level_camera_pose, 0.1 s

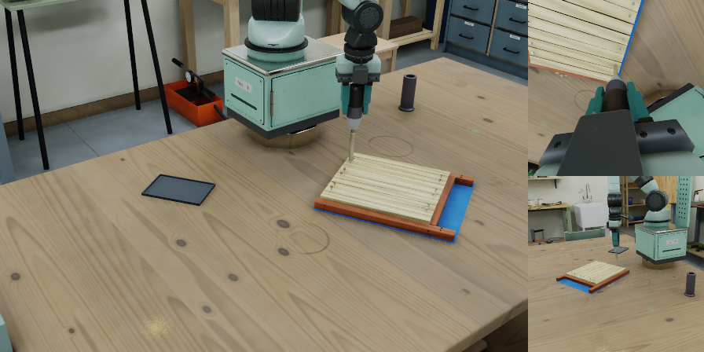R 213 602 1358, 0 100 0, -100 0 -2, 36. Camera 778, 0 50 87, 100 0 0
R553651590500600500400500498036

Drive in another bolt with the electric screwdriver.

R553651590500600501400500498026
